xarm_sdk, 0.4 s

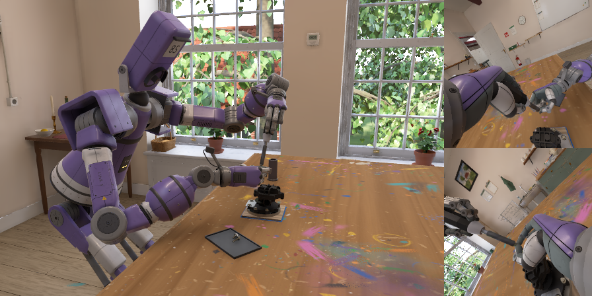R 553 31 926, 26 96 -10, 97 -26 1, 0, tips 17 39 106, 19 54 107, 7 45 63, -10 44 55. L 564 70 1044, -5 -37 -93, -33 88 -33, 21, tips 15 -29 124, 24 -66 125, 7 -63 124, -10 -43 56. Base. Camera 816 -1068 1256, -34 91 -22, 94 34 -1
right.set_servo_cartesian([553.5, 31.3, 926.2, 176.4, -84.3, 78.6])
right.set_gripper_position(0)
right.move_thumb(17.1, 39.1, 106.2)
right.move_index(19.2, 53.7, 106.9)
right.move_middle(6.7, 44.8, 62.7)
right.move_ring(-10.1, 43.7, 55.3)
left.set_servo_cartesian([564.0, 70.0, 1044.2, -160.2, -9.3, -162.8])
left.set_gripper_position(185)
left.move_thumb(15.0, -28.8, 123.9)
left.move_index(23.6, -66.2, 125.1)
left.move_middle(6.7, -63.3, 124.2)
left.move_ring(-10.3, -42.9, 55.6)
base.move(0.0, 0.0, 0.0)

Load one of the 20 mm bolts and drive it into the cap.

right.set_servo_cartesian([553.6, 31.8, 927.1, 176.4, -84.3, 78.6])
right.move_thumb(18.8, 44.5, 103.8)
right.move_index(20.0, 49.2, 103.7)
right.move_middle(6.7, 44.3, 63.1)
right.move_ring(-10.1, 43.0, 55.6)
left.set_servo_cartesian([563.3, 66.3, 1045.2, -160.4, -5.9, -169.6])
left.set_gripper_position(50)
left.move_thumb(19.7, -60.9, 110.7)
left.move_index(21.1, -48.5, 119.0)
left.move_middle(5.7, -50.3, 118.3)
left.move_ring(-10.3, -42.6, 55.8)
base.move(-0.1, -0.1, 0.0)
